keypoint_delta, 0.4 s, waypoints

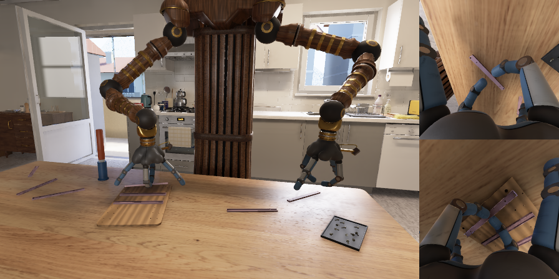R -245 388 936, -1 100 9, 5 9 -99, 5, tips 0 -12 163, 135 0 166, 0 13 163, -137 0 165. L 427 349 868, -6 100 3, 59 6 -81, 22, tips 0 21 163, 146 0 158, 0 -21 162, -146 0 158. Base. Camera 408, 0 20 98, 100 -1 0

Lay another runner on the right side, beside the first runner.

R500500500500500496500500505t500501499i506500496m500499500r495500496 L511507504508497490517502496t500500500i500500500m500500500r500500500 B500500500
